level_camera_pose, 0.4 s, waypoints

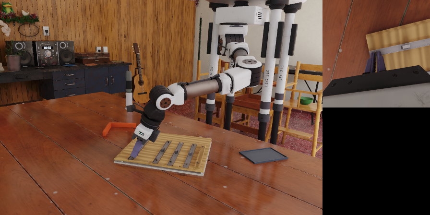R -84 400 850, -39 91 11, 27 0 96, 6. Base. Camera 439, 0 27 96, 100 -2 0
R479600462461591511527500596006 B500500500

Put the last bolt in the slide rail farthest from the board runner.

R479600462461591511527500596011
